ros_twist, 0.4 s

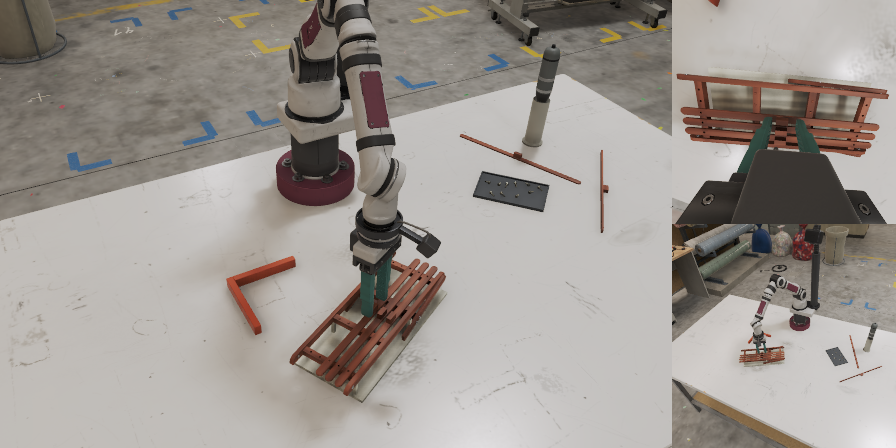R 428 -95 70, 0 0 -100, -48 88 0, 34. Camera 1057 -483 827, -69 35 -63, 45 89 0

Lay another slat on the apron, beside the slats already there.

twist: {linear: {x: -0.087, y: 0.153, z: 0.048}, angular: {x: 0.10, y: -0.03, z: 0.40}}
gripper: {position: 0.034}
